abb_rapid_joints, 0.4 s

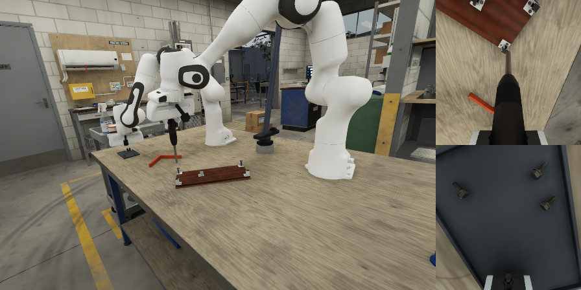R joints -22 35 -10 122 14 24 68, 532 -668 784, 0 0 -100, 93 -36 0, 6. L joints 25 17 19 114 9 40 -53, 512 -93 1003, 0 -27 -96, 100 1 0, 28. Camera 923 667 1168, -62 -72 -30, -74 67 -7
T_ROB_R: MoveAbsJ [-21.8,34.8,-10.0,122.0,13.7,24.3,68.2], vmax, fine, tool0;
T_ROB_R: g_MoveTo 6.3;
T_ROB_L: MoveAbsJ [24.8,17.3,19.4,113.7,8.7,39.7,-52.9], vmax, fine, tool0;
T_ROB_L: g_MoveTo 28.3;

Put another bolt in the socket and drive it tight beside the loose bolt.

T_ROB_R: MoveAbsJ [-21.0,35.2,-10.0,121.4,13.7,24.5,69.0], vmax, fine, tool0;
T_ROB_R: g_MoveTo 5.8;
T_ROB_L: MoveAbsJ [24.8,17.3,19.5,113.7,8.7,39.8,-52.9], vmax, fine, tool0;
T_ROB_L: g_MoveTo 0.0;
